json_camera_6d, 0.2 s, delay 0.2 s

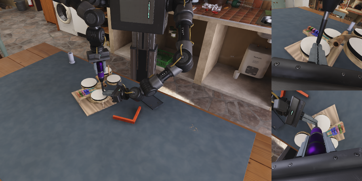R -197 -109 1052, 0 78 62, -93 23 -30, 35. L -186 15 1144, -91 -3 40, 34 -58 74, 2. Camera 823, 0 -78 -62
{"right": {"position": [-0.197, -0.109, 1.052], "rotation": [0.375, 0.578, -0.725, -0.927, 0.230, -0.297], "gripper": 0.035}, "left": {"position": [-0.186, 0.015, 1.144], "rotation": [-0.213, -0.812, -0.543, 0.344, -0.582, 0.737], "gripper": 0.002}}

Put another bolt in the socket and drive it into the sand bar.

{"right": {"position": [-0.197, -0.110, 1.052], "rotation": [0.578, 0.508, -0.638, -0.816, 0.356, -0.456], "gripper": 0.025}, "left": {"position": [-0.186, 0.014, 1.144], "rotation": [-0.210, -0.813, -0.543, 0.344, -0.582, 0.737], "gripper": 0.004}}
